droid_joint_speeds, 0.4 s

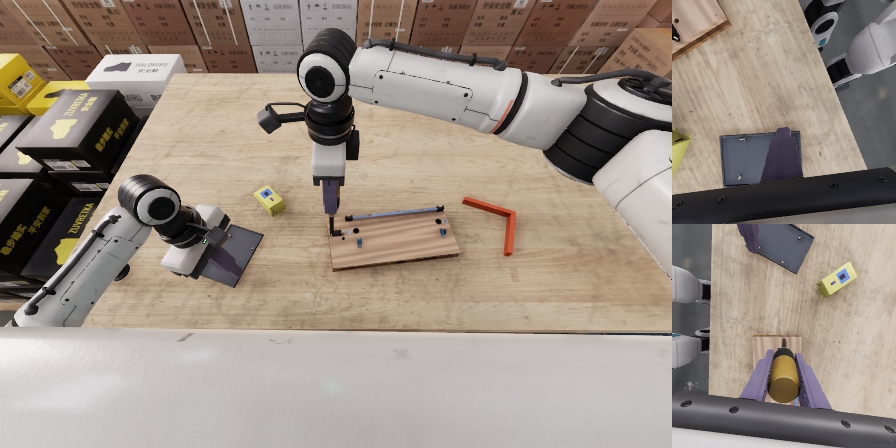R joints 80 9 -85 84 80 -92 -16, 456 16 172, 0 1 -100, 100 0 0, 34. L joints 10 37 -22 115 50 -102 111, 352 231 35, -4 -17 -98, -97 24 0, 0. Torso joints 406. Base. Camera 138 1 600, 52 1 -86, 1 -100 0

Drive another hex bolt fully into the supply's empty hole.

[-0.02, 0.00, -0.01, 0.00, -0.01, 0.01, 0.00, 0.81, 0.00, 0.00, 0.00, 0.00, 0.00, 0.00, 0.00, 0.99, 0.000, 0.000, 0.000, 0.000]
